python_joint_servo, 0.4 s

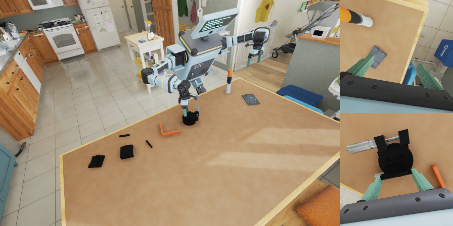R joints 112 75 -86 107 87 -87 -19, 462 -431 854, 0 0 -100, 77 -64 0, 74. L joints 137 57 -87 116 106 -101 61, 441 265 1007, 0 0 -100, 0 100 0, 110. Torso joints 360. Base. Camera 1269 -931 1617, -71 32 -63, 49 86 -11
right.servo_j([1.963, 1.315, -1.494, 1.866, 1.524, -1.526, -0.324])
right.gripper.move(0.074)
left.servo_j([2.385, 0.993, -1.520, 2.029, 1.841, -1.760, 1.066])
left.gripper.move(0.110)
torso.move(0.360)
base.move(0.000, 0.000, 0.000)

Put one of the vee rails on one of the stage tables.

right.servo_j([1.960, 1.317, -1.494, 1.868, 1.517, -1.520, -0.308])
right.gripper.move(0.065)
left.servo_j([2.387, 0.993, -1.518, 2.029, 1.842, -1.760, 1.067])
